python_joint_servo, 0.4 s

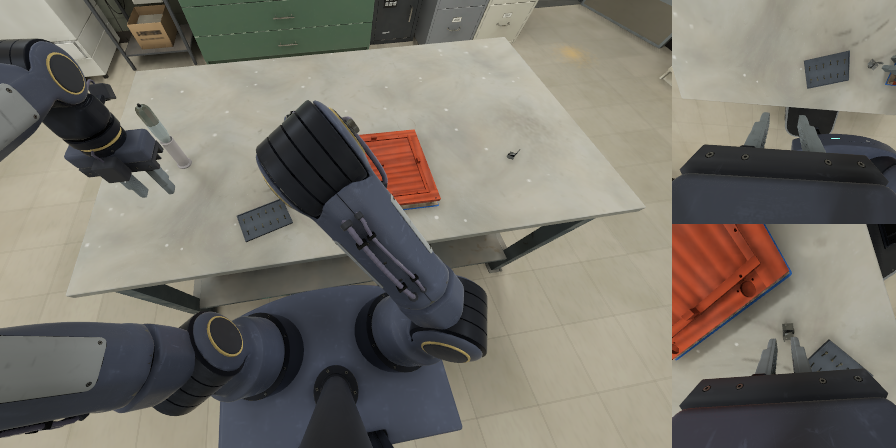R joints -59 62 -51 92 32 54 122, 468 -6 72, 0 0 -100, -87 50 0, 19. L joints 25 1 27 101 -21 79 6, 372 291 281, -1 0 -100, 0 -100 0, 40. Torso joints 456. Base. Camera 35 -8 689, 45 -7 -89, -16 -99 0
right.servo_j([-1.024, 1.090, -0.896, 1.600, 0.566, 0.934, 2.126])
right.gripper.move(0.019)
left.servo_j([0.443, 0.021, 0.466, 1.761, -0.361, 1.387, 0.097])
left.gripper.move(0.040)
torso.move(0.456)
base.move(0.000, 0.000, 0.000)

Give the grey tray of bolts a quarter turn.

right.servo_j([-1.074, 1.014, -0.953, 1.561, 0.508, 1.053, 2.168])
